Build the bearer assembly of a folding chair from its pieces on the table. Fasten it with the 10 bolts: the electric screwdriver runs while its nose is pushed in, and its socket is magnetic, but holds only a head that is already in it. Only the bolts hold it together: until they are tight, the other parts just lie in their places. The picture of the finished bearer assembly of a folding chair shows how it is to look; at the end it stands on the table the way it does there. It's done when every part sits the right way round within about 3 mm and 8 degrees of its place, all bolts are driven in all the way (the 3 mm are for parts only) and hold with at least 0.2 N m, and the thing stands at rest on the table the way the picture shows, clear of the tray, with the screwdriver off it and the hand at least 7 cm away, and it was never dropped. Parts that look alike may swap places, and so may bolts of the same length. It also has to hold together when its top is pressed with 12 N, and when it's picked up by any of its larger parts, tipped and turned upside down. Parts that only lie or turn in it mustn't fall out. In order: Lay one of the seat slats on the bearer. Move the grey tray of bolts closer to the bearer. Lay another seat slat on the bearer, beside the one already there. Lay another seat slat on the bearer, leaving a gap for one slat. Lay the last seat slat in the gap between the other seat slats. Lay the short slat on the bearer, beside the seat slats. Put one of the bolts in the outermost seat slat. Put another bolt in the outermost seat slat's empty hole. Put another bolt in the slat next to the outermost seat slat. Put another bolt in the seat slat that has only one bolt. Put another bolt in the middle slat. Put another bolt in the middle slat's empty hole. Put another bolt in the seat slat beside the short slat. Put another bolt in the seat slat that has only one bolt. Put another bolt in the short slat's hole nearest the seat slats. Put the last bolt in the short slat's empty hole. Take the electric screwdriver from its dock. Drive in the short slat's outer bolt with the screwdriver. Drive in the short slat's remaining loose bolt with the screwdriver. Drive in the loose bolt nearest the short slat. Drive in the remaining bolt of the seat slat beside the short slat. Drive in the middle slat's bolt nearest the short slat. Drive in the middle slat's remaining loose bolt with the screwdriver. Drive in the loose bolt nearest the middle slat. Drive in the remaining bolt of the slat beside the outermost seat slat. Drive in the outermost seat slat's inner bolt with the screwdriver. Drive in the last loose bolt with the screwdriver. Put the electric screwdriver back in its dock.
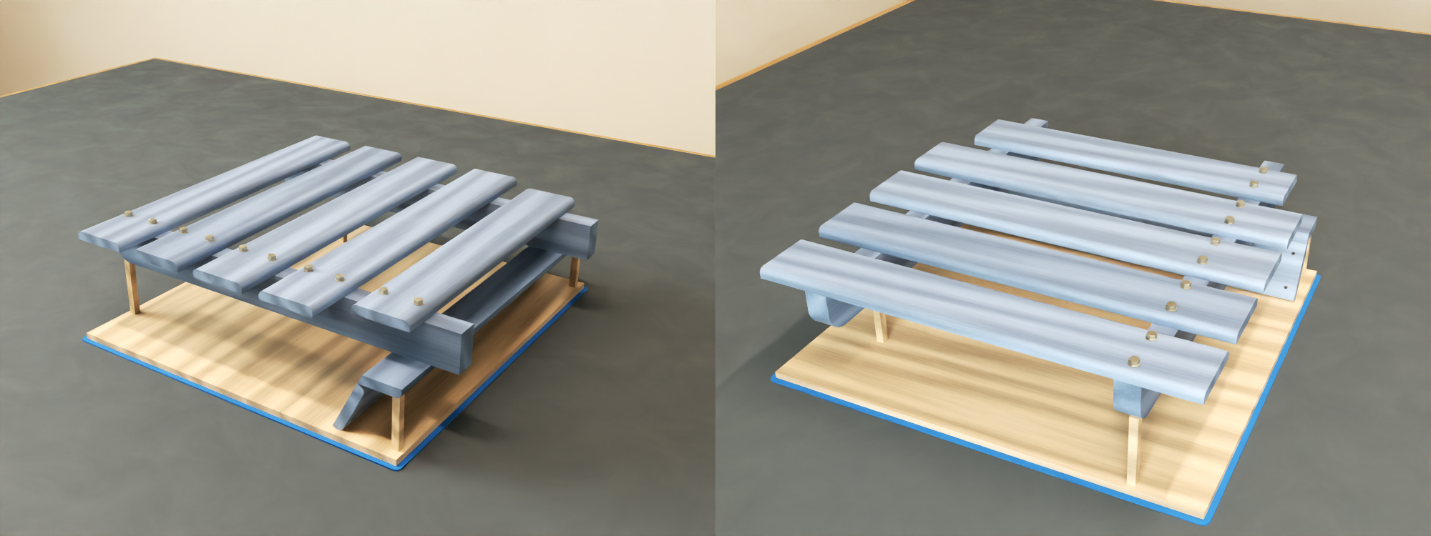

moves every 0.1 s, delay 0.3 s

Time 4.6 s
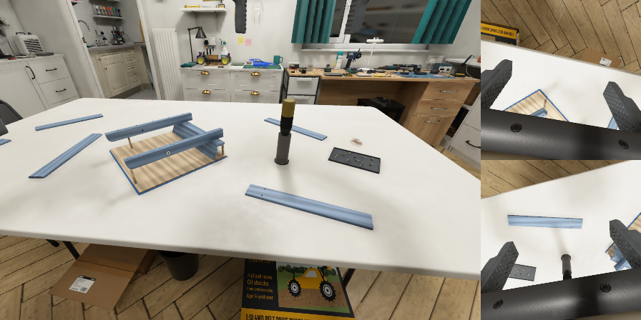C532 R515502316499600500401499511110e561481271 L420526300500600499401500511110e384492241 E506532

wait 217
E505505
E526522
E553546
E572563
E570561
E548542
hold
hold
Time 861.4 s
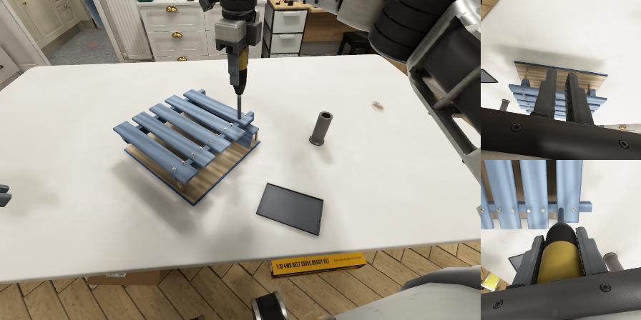C549 R499563367500600501543499590036e552518319 L406572292535587535429500571012e371529202 E485549

hold
R501506501
hold
hold
hold
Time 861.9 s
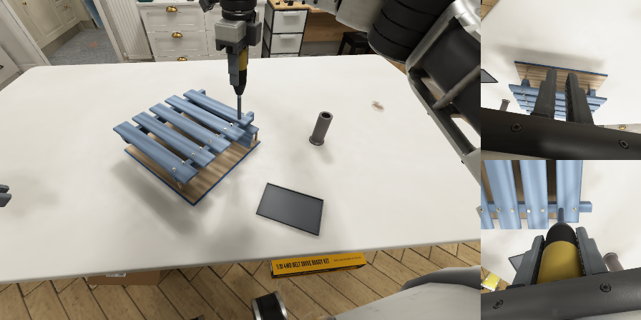C549 R499563367500600501543499590036e552518319 L406572292535587535429500571012e371529202 E485549

hold
hold
hold
hold
hold
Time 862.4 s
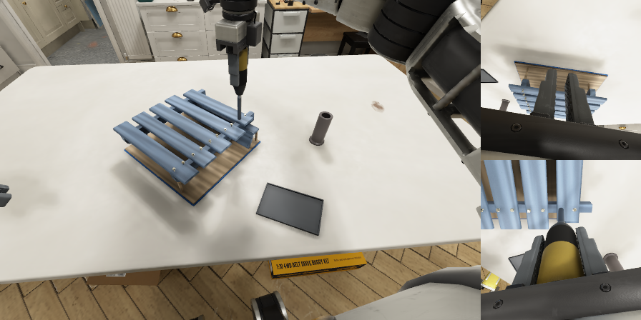C549 R499563367500600501543500590036e552518319 L406572292535587535429500571012e371529202 E485549

R500506500
hold
hold
hold
hold
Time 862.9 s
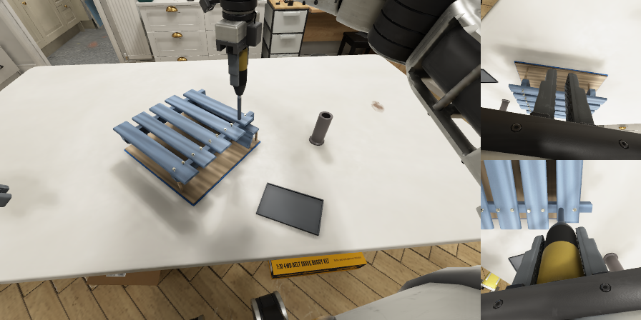C549 R499563367500600501543499590036e552519319 L406572292535587535429500571012e371529202 E485549

hold
R500506500
hold
hold
hold
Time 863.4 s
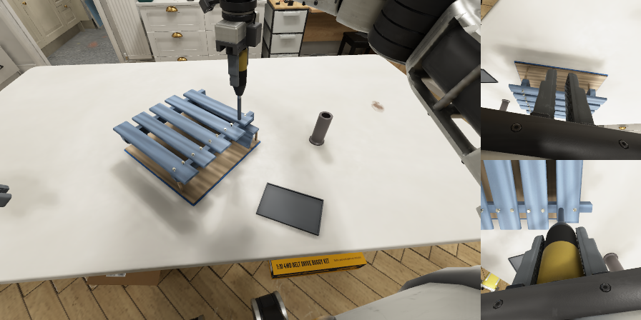C549 R499563367500600501543499590036e552519319 L406572292535587535429500571012e371529202 E485549

hold
hold
hold
hold
R500506500
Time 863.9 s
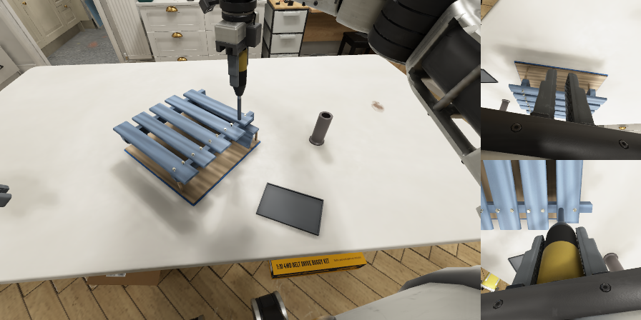C549 R499564367500600501543499590036e552519319 L406572292535587535429500571012e371529202 E485549

hold
hold
hold
hold
R501506500
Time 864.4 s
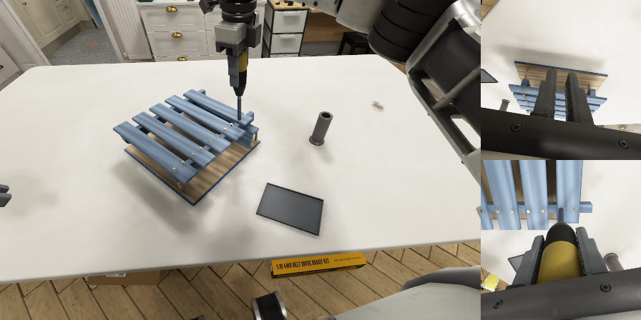C549 R499564367500600501543499590036e552519319 L406572292535587535429500571012e371529202 E485549

hold
hold
hold
hold
hold
